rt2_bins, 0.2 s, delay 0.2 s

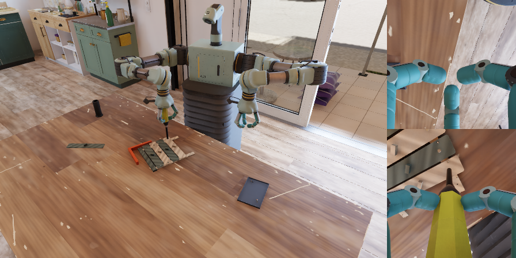R 428 -110 142, -1 -1 -100, -100 -1 1, 25, tips 0 -23 133, 17 10 132, -16 9 131. L 369 296 173, 0 0 -100, -88 -47 0, 15, tips 0 15 132, 13 -8 133, -14 -8 133. Base. Camera 1374 533 844, -74 -38 -56, -44 90 -3

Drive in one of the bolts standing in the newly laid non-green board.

0 128 129 126 128 128 128 237 128 128 128 128 128 128 128 128 128 128 128 128 128 128 128 228 128 128 128 128 128 128 128 128 128 128 128 128
